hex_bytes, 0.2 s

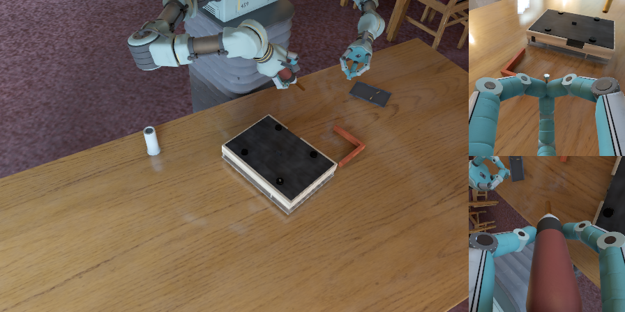R 166 713 916, 53 75 39, -75 63 -20, 25, tips 0 -20 144, 23 13 146, -12 7 142. L 419 836 1063, -43 33 -84, -84 -50 23, 0, tips 0 7 133, 7 -4 133, -7 -4 132. Base. Camera 1002, 1 77 64, 100 -1 0

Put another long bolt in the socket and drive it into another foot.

89E6829188C17B1718EDC80080C80080080080080080080082F85C85777D8C3822FFF800800800800800800800800800800800800
